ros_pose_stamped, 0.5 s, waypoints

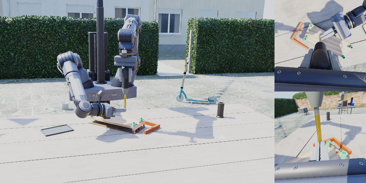R 560 37 109, -25 96 -15, 97 26 0, 1. L 557 48 273, 0 0 -100, -38 -92 0, 36. Base. Camera 1891 -265 538, -94 26 -23, 27 96 2
right_pose: {position: {x: 0.5603, y: 0.0370, z: 0.1088}, orientation: {x: -0.461, y: -0.602, z: -0.398, w: 0.517}}
right_gripper: {position: 0.0011}
left_pose: {position: {x: 0.5566, y: 0.0475, z: 0.2735}, orientation: {x: 0.981, y: -0.194, z: 0.001, w: 0.001}}
left_gripper: {position: 0.0358}
base: {forward: 0.0000, left: 0.0000, turn_left: 0.000}

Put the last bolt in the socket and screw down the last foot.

right_pose: {position: {x: 0.5600, y: 0.0369, z: 0.1089}, orientation: {x: -0.462, y: -0.602, z: -0.397, w: 0.517}}
right_gripper: {position: 0.0000}
left_pose: {position: {x: 0.5559, y: 0.0475, z: 0.2738}, orientation: {x: 1.000, y: -0.003, z: 0.000, w: -0.003}}
left_gripper: {position: 0.0196}
base: {forward: 0.0000, left: -0.0001, turn_left: 0.000}
